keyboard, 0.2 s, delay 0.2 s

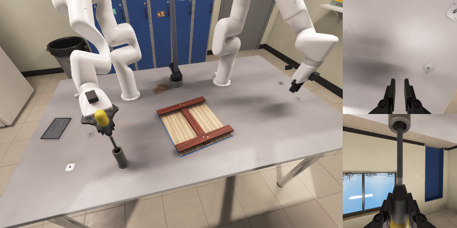R -235 404 352, 52 25 -81, 84 0 54, 29. L 705 545 745, 0 100 1, 92 0 40, 18. Camera 658, -1 71 71, 100 2 0

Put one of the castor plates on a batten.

R> x29 L> d29 f17 w11 q8
